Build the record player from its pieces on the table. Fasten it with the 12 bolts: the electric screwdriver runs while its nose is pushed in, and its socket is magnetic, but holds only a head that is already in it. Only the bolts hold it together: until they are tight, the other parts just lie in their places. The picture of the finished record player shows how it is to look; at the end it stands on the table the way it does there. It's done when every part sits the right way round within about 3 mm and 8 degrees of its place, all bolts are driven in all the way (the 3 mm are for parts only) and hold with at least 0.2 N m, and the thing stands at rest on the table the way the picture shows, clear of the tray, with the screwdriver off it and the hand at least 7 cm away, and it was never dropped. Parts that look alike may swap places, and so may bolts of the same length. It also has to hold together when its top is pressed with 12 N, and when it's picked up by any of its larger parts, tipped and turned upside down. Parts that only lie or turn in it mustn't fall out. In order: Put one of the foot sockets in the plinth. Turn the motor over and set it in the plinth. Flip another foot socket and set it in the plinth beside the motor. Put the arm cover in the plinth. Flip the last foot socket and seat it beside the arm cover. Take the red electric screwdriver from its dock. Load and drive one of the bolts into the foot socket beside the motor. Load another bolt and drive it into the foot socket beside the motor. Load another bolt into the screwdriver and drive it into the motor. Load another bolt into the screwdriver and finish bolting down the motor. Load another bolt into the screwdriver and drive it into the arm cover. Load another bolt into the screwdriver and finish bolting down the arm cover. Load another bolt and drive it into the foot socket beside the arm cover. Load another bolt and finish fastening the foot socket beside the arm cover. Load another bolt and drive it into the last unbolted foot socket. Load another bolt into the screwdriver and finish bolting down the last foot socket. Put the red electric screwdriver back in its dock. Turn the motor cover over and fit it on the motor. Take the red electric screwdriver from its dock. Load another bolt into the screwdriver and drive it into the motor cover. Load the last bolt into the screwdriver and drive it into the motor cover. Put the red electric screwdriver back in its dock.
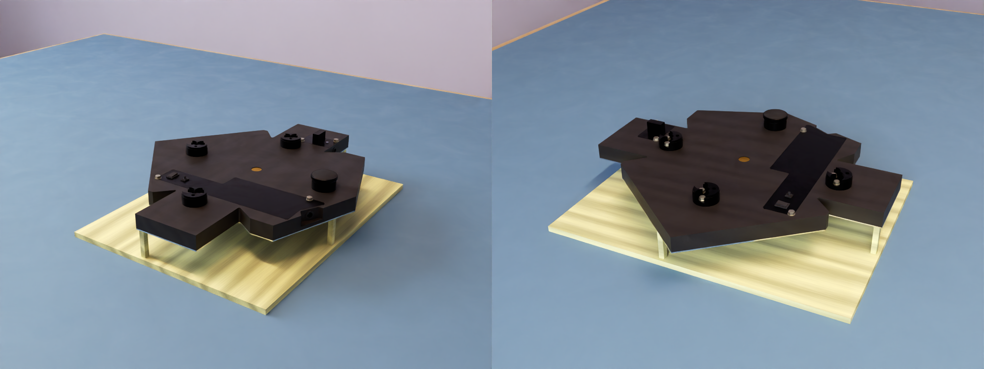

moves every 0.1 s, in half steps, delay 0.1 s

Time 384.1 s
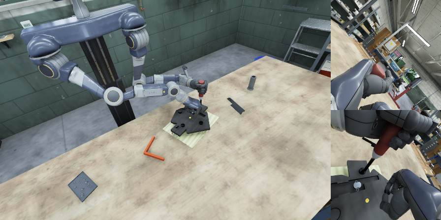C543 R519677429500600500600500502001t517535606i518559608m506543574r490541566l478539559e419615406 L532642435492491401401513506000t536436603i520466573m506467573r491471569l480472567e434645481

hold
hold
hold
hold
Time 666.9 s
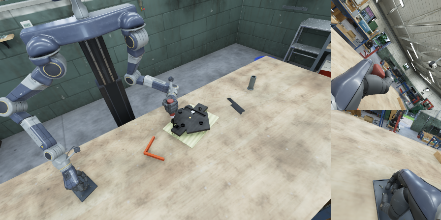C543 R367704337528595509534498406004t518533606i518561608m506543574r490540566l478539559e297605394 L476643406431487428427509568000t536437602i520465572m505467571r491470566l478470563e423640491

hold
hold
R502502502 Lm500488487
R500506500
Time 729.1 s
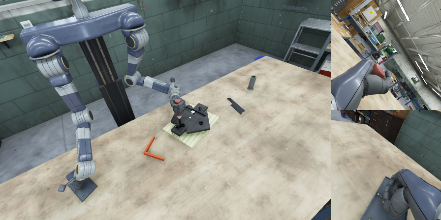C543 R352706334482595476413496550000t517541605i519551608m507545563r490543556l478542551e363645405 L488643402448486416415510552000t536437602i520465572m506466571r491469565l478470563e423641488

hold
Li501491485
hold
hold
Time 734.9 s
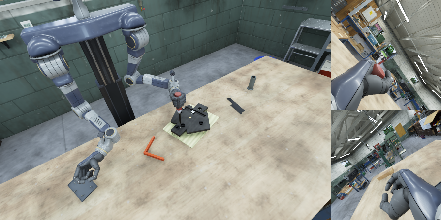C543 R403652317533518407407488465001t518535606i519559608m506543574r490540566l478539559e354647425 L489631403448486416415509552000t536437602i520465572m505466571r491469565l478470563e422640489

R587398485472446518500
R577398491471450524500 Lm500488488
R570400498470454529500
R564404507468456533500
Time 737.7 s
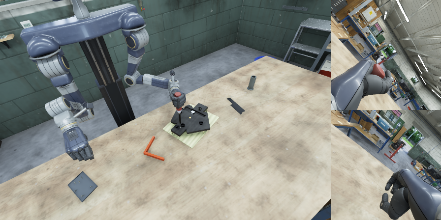C543 R403638338511598485552481417001t518535606i519559608m506543574r490540566l478539559e360647416 L489631402448486416415509552000t536437602i520465572m505466571r491469565l478470563e422640489

R483502509505506505500
R491500505505502503500
R496500503502500502500
hold
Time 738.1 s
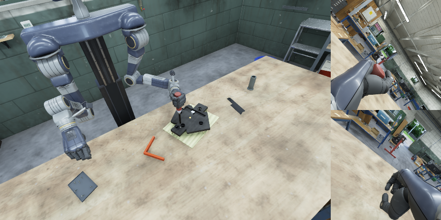C543 R401638339507599488551486415001t518535606i519559608m506543574r490540566l478539559e360647415 L489631402448486416415509552000t536437602i520465572m505466571r491469565l478470563e422640489

Ll500491484
Lm500488488
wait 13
Lm501488487l501490485
L496496501502500498500
L491490493502502498500
L481482483502504500500
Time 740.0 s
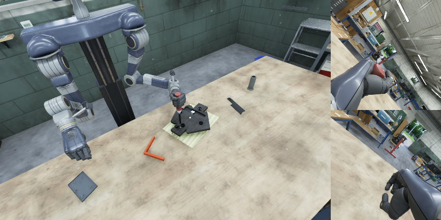C543 R401638339507599488551486415001t518535606i519559608m506543574r490540566l478539559e360647415 L488631402447486416415510552000t536437602i520465572m506466571r491469565l479470563e422640489

L469474468502508500500
L459470455502514500500m500488488
L451466443502516500500
L449466439502518500500
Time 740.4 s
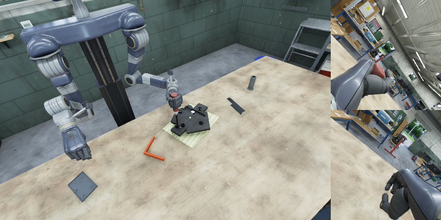C543 R401638339507599487551486415001t518535606i519559608m506543574r490540566l478539559e360647415 L481625394441487421419509559000t536437602i520465572m506466571r491469565l479470563e425641490

L451472443502516498500
L460478451502514498500m499488488l500491485
L473484468500510500500i501491485
L485490482
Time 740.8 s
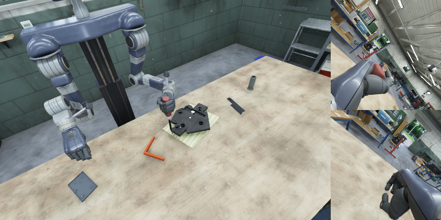C543 R401638339507599488551486415001t518535606i519559608m506543574r490540566l478539559e360647415 L471620382432487428427509568000t536437602i520465572m505466571r491469565l479470563e432643489

L493496493502502498500
hold
hold
Ll500491485
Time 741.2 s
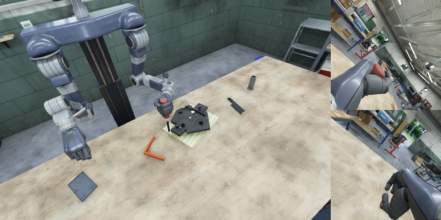C543 R401638339507599487551486415001t518535606i519559608m506543574r490540566l478539559e360647415 L470619380430487429428509569000t536437602i519465572m505466571r491469565l479470563e433644488

hold
Lm500488487
hold
hold
Li502491485
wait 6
B499499500
B493493500
B482483500
B472474501
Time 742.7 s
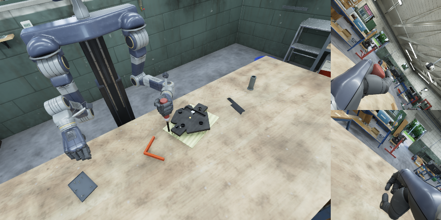C543 R399638339507599488551486415001t518535606i519559608m506543574r490540566l478539559e355647416 L469620380431487429428509569000t536437602i520465572m505466571r491469565l478470563e428643490

B467469501
B469470501
B477478500
B490490500
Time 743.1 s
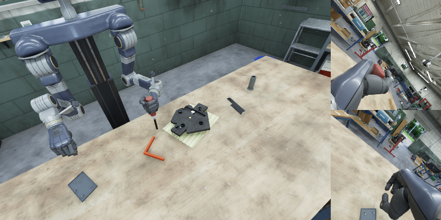C543 R378638346508599487551485415001t518535606i519559608m506543574r490540566l478539559e338647421 L447619387431487429428510569000t536437602i520465572m505466571r491469565l478470563e411643495

Lm500488488
hold
hold
hold
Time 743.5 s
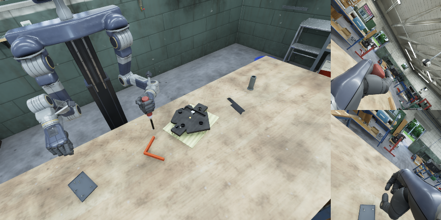C543 R380638345507599488551486415001t518535606i519559608m506543574r490540566l478539559e338647421 L450620386431487429428508569000t536437602i520465572m505466571r491469565l478470563e411644494

L485492506500500498500
hold
hold
hold
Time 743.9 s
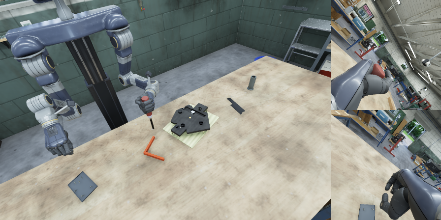C543 R378638345508599487551485415001t518535606i519559608m506543574r490540566l478539559e338647421 L447619387431487429428509569000t536437602i520465572m505466571r491469565l478470563e410643495

hold
hold
hold
R496504503 L496502503
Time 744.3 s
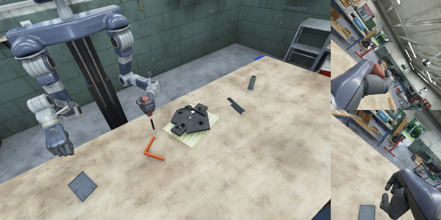C543 R379638345507599488551486415001t518535606i519559608m506543574r490540566l478539559e338647421 L448619386431487429428509569000t536437602i520465572m505466571r491469565l478470563e410643495

R498518502e500518500 L498516502e500518500
R500532502e501534496 L500530502e502536500
R500536502e501542494 L500536502e502542500
R498528500e501532496 L500528502e502534498
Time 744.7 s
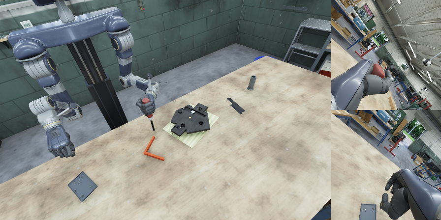C543 R379643345507599488551486415001t518535606i519559608m506543574r490540566l478539559e338653421 L448624386431487429428509569000t536437602i520465572m505466571r491469565l478470563e410649495

R498514502 L498514502
R498502502
R498500502
hold
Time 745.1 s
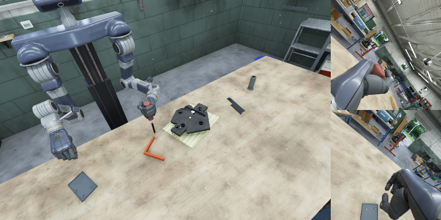C543 R379646345507599487551485415001t518535606i519559608m506543574r490540566l478539559e338655421 L448627386431487429428509569000t536437602i520465572m505466571r491469565l478470563e410651495

hold
hold
hold
hold
Lr499487489
hold
hold
hold
hold
hold
Lr499487488
hold
hold
hold
hold
hold
Lr498487488
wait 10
Lr499488487
R496498503500498500500
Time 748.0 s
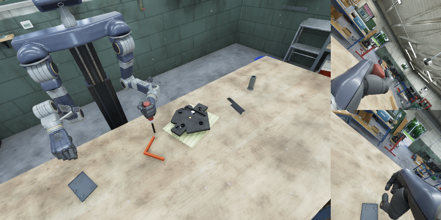C543 R379646345507599488551486415001t518535606i519559608m506543574r490540566l478539559e338655421 L448627386431487429428509569000t536437602i520465572m505466571r491469565l478470563e410651495

R490498501502492500500
R480498499504482499500
R465498497508470501500
R452498493512458500500
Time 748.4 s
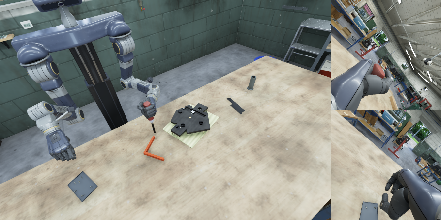C543 R375646345508599492562488422001t518535606i519559608m506543574r490540566l478539559e339654418 L448627386431487429428509569000t536437602i520465572m505466571r491470565l478470563e410651495

R442500488514448500500
R440502489514444500500
R450508489512450500500
R462514491510458501500e474488449
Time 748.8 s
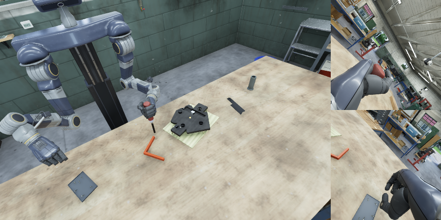C543 R363647342509599505587495451001t518535606i519559608m506543574r490540566l478539559e339651403 L448627386431487429428509569000t536437602i520465572m505466571r491470565l478470563e410651495

R469526493510462501500e453492467 Lr499487488
R471550496510462501500e451494483
R478570499510462501500 L498498502
R486586502508462501500e482498503
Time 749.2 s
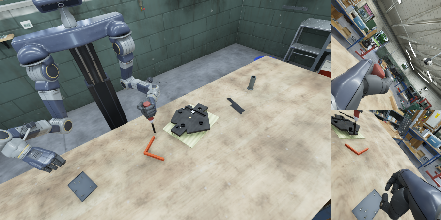C543 R356658342506599516598498479001t518535606i519559608m506543574r490540566l478539559e330650398 L448627386431487429428509569000t536437602i520465572m505466571r491469565l478470563e410652495

R490594503508464501500
R494598503508466501500
R498596500508464501500
R497594496506464501500
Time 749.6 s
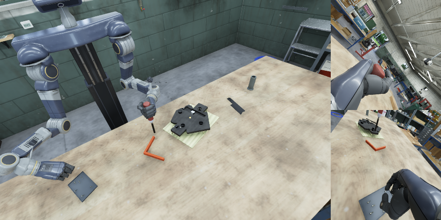C543 R355680342500597524600499507001t518535606i519559608m506543574r490540566l478539559e328649397 L448628386431487429428509569000t536437602i520465572m505466571r491469565l478470563e410652495

R495592497506466501500
R492584499506470501500
R492568499504476501500
R494546501502484500500
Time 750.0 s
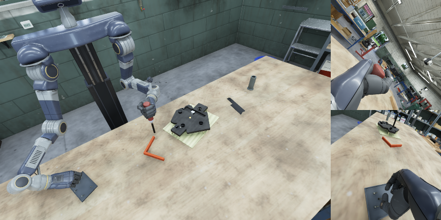C543 R353698341493596528596498529001t518535606i519559608m506543574r490540566l478539559e327646390 L448628386431487429428509569000t536437602i520465572m505466571r491469565l478470563e410652495

R496526501502490500500 Lr498487488
R498510502
R500502502
hold
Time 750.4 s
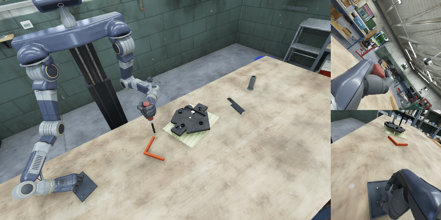C543 R353702341492595529594498533001t518535606i519559608m506543574r490540566l478539559e327645388 L448627386431487429428509569000t536437602i520465572m505466571r491469565l478470563e410652495

Lm500488487
hold
hold
hold
hold
hold
hold
Lr499487488
hold
hold
hold
hold
hold
hold
hold
Lm500488488
Ll500491484
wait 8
R502504502500502500500
R502512502498504500500
R504520501498506500500
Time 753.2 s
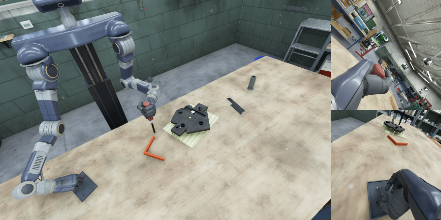C543 R353703341492596528595498532001t518535606i519559608m506543574r490540566l478539559e328645388 L448627386431487429428509569000t536437602i520465572m506466571r491469565l478470563e410652495

R505522503
R504516501500502500500
R502510500 Ll500491485
hold
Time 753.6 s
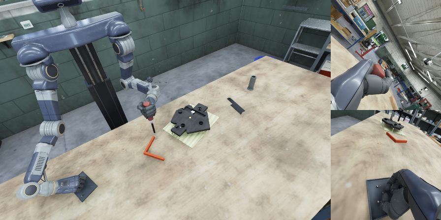C543 R354707341493596529595498530001t518535606i519559608m506543574r490540566l478539559e328645388 L448627386431487429428509569000t536437602i520465572m506466571r491469565l478470563e410652495

hold
hold
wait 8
R501500504
R499502504
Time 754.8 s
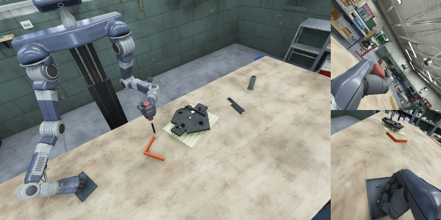C543 R354708341493596528595498530001t518536606i519559608m506543574r490540566l478539559e328645388 L448627386431487429428509569000t536437602i520465572m506466571r491469565l478470563e410652495

R499504504
hold
R501504504
hold
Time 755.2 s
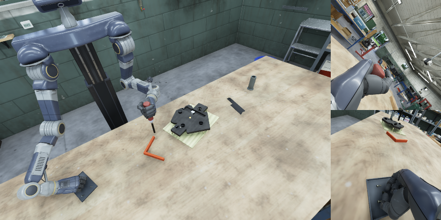C543 R354708341493596528595498530000t518536606i519559608m506543574r490540566l478539559e328645388 L448627386431487429428509569000t536437602i520465572m506466571r491469565l478470563e410652495

Rt499499501
Ri499500500
Lm499488488
Rt500500501i500498500
Rt500503501i501495500
hold
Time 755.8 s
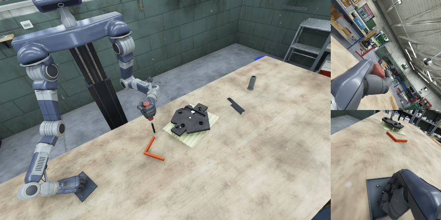C543 R354708341493596528595498530000t518536606i519557608m506543574r490540566l478539559e328645388 L448628386431487429428509569000t536437602i520465572m505466571r491469565l478470563e410652495

Ri501495500
Rt499502501i500496500
Lm500488488
Rt499503500
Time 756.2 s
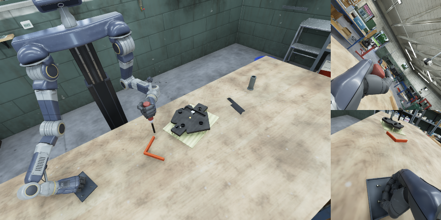C543 R354708341493596528595498530000t518539606i519552608m506543574r490540566l478539559e328645388 L448627386431487429428509569000t536437602i520465572m505466571r491469565l478470563e410652495

Rt500500499i500499499
Rt500502498i501496498m500500498r500500498l501500498
Rt500503498i501495497m500500497r500500497
Rm500500497l501500497
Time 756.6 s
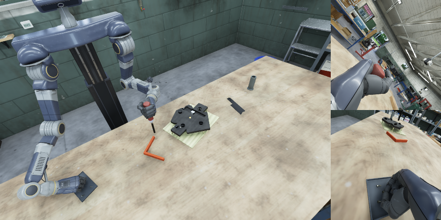C543 R354708341493596528595498530000t518538605i519551607m507543572r490540564l479539558e328645388 L448628386431487429428509569000t536437602i520465572m505466571r491469565l478470563e410652495

R498502502m500500497r500500497
Rm500500497r500500497l500500498 Ll501490485
Rm500500497l500500498e516502502
Rm500500497r500500497l500500498 Lm500488488
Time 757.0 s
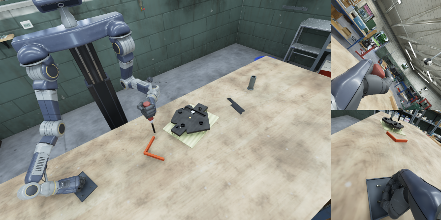C543 R354708341493596528595498530000t518538605i519551607m507543569r490540561l479540555e330645388 L448627386431487429428509569000t536437602i520465572m505466571r491469565l479470563e410652495

R501500504m500500497l500501498
R499494504m500500497r500501497l500501498
R498488502m500500497l500501498
R498486502t500504498r500501498l500501498
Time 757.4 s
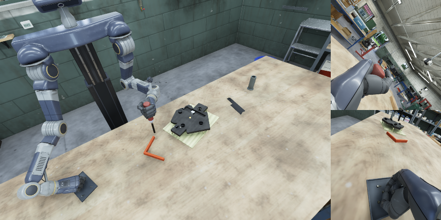C543 R354707341493596528595498530000t518538606i519551607m507544565r490541558l479541553e330645389 L448627386431487429428509569000t536437602i520465572m505466571r491469565l479470563e410652495

R498488502m500501498
Rr499501499l500501499 Ll500491485
hold
Rm500501499r499501499
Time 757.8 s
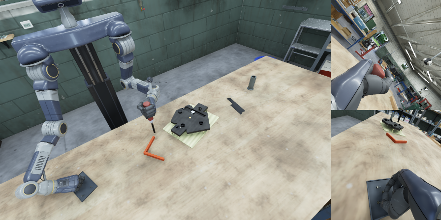C543 R354706341493596529595498530000t518538606i519551607m507545562r490542556l478542551e330645389 L448627386431487429428509569000t536437602i520465572m505466571r491469565l479470563e410652495

Rr500501499
hold
Rr500501499 Ll500491485
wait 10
Lm501488487
hold
hold
hold
hold
Lm500488488
hold
hold
R500492502 L499498504498500500500m499488488
R501482504500502500500 L497496507495502505500
R505470505504506501500 L496494513487506510500
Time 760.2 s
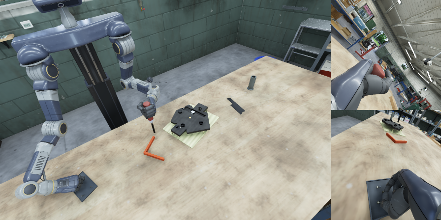C543 R354704341493596528595498530000t518538606i519551607m507545562r490543556l478542551e330646389 L448627386431485429428509569000t536437602i520465572m506466571r491469565l478470563e410652495

R514456510511510504500 L493492519478510515500
R524446513518516510500 L492490525469514521500
R532440513528526514500 L489486534462518528500
R540442512535532517500 L487484536458518530500
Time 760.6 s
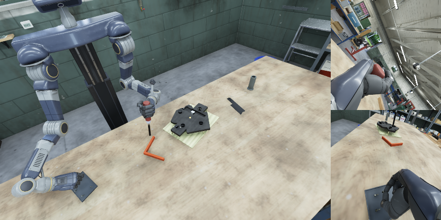C543 R357694343491592539598501519000t518538606i519551607m507545562r490543556l478542551e332646389 L446625391429462441432513573000t536437602i520465572m505466571r491469565l478470563e409652494

R549450515537534519500 L485484535458518530500
R558460520537534519500 L487484532460516528500r498487488
R566474525533530517500 L486484528463516526500
R575484531528526514500 L487486522471514520500
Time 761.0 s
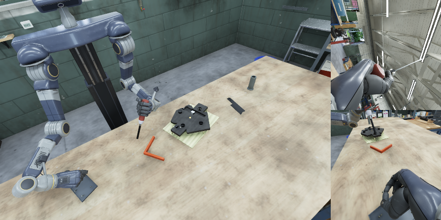C543 R369684347493576564599513496000t518538606i519551607m507545562r490543556l478542551e337645388 L443621399435432466438521576000t536437602i520465572m505466571r491469565l478470563e411652494

R582490538524522511500 L490490518480508513500
R587494542522520511500 L494494513489504508500
R591500543522520511500 L497496507494502503500
R593502541520520509500
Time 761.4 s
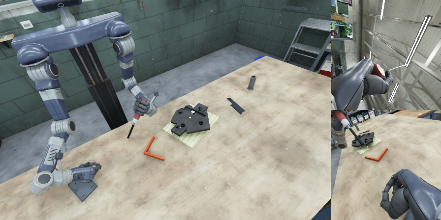C543 R388682356498562578596524484000t518538606i519551607m507545562r490543556l478542551e344647392 L441619402441422479440525576000t536437602i520465572m505466571r491469565l478470563e412652494

R593502541520520509500
R587502540520520509500 Lm500488488
R574500536517518508500
R556500526513514506500
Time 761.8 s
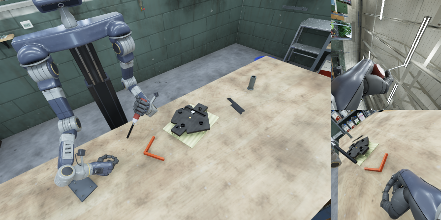C543 R408682365505550587590534475000t518538606i519551607m507545562r490543556l478542551e349648396 L441619402441422479440526576000t536437602i520465572m505466571r491469565l478470563e412652493

R537500519509510505500 Lr499487488
R520498511505506503500
R507498505502502500500
hold
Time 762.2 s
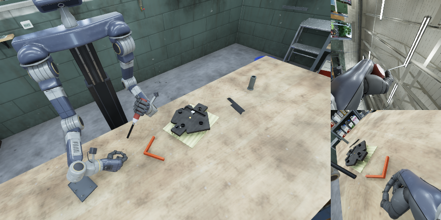C543 R416682368509545589588539472000t518538606i519551607m507545562r490543556l478542551e351648397 L442619402441422479440526576000t536437602i520465572m505466571r491469565l478470563e412652494

R498500502t501504498
hold
hold
hold
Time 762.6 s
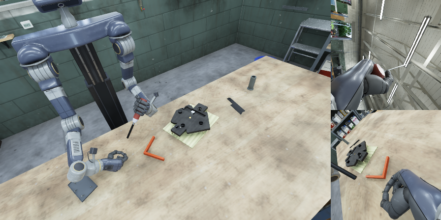C543 R416682368509545589588539472000t518538606i519551607m507545562r490543556l478542551e351648397 L441619402441422479440526576000t536437602i520465572m505466571r491469565l478470563e412652494

hold
hold
hold
Lm501488487
hold
hold
hold
Lm500488488
hold
hold
hold
hold
Lm499488488
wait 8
R503494506498502498500
R508488511495506497500
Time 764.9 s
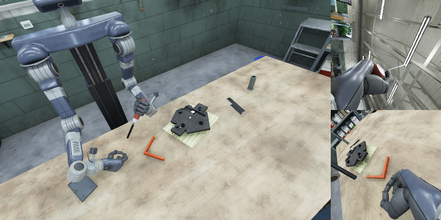C543 R416682368510545589588538471000t518538606i519551607m507545562r490543556l478542551e350648397 L441619402441422479440526576000t536437602i520465572m505466571r491469565l478470563e412652494

R513478520493514491500
R520466529490520485500
R523460533487522484500
R521460531487522484500 Lm500488488
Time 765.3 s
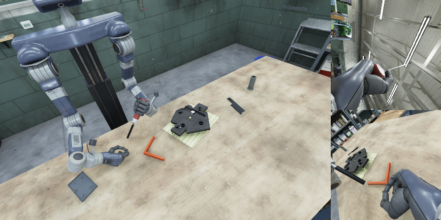C543 R421675373526550583586527457000t518538606i519551607m507545562r490543556l478542551e346653408 L441619402440422479440526576000t536437602i520465572m505466571r491469565l478470563e412652494

R516466528490518485500
R513472522492514489500
R511482517
R505490509500502498500
